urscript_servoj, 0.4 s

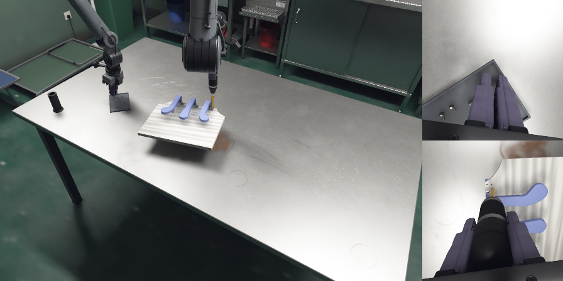R joints -30 9 -19 116 18 -85 -102, 238 -180 268, 0 1 -100, -97 -26 0, 36. L joints 27 33 -103 55 -24 -30 13, 246 360 30, 2 24 -97, 100 -10 0, 7. Torso joints 759. Base. Camera -762 -586 900, 68 28 -68, 39 -92 1
servoj([-0.5152, 0.1522, -0.3322, 2.0321, 0.3086, -1.4921, -1.7781]) # right
rq_move(157) # right
servoj([0.4752, 0.5724, -1.7910, 0.9581, -0.4231, -0.5210, 0.2325]) # left
rq_move(236) # left
set_torso([0.759])
set_base([0.000, 0.000, 0.0000])

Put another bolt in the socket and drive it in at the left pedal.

servoj([-0.5129, 0.1471, -0.3328, 2.0205, 0.3066, -1.4838, -1.7773]) # right
rq_move(255) # right
servoj([0.4585, 0.5302, -1.7900, 0.8769, -0.4069, -0.4880, 0.2179]) # left
rq_move(232) # left
set_base([0.000, 0.000, 0.0001])
